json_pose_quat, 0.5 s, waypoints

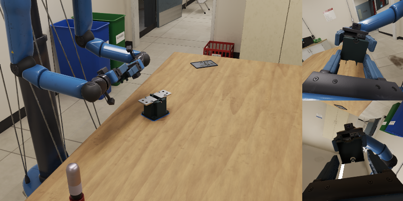R 336 -2 219, -1 100 0, -87 -1 -50, 76. L 355 19 187, 1 -100 0, -87 -1 -49, 59. Base. Camera 942 -1146 737, -33 83 -46, 93 36 -2
{"right": {"position": [0.336, -0.002, 0.219], "rotation": [0.609, -0.615, 0.350, 0.358], "gripper": 0.076}, "left": {"position": [0.355, 0.019, 0.187], "rotation": [0.354, 0.359, -0.608, 0.612], "gripper": 0.059}, "base": [0.000, 0.000, 0.000]}

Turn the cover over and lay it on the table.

{"right": {"position": [0.345, -0.078, 0.208], "rotation": [0.472, -0.621, 0.499, 0.378]}, "left": {"position": [0.379, 0.082, 0.180], "rotation": [0.211, 0.196, -0.752, 0.593], "gripper": 0.049}}
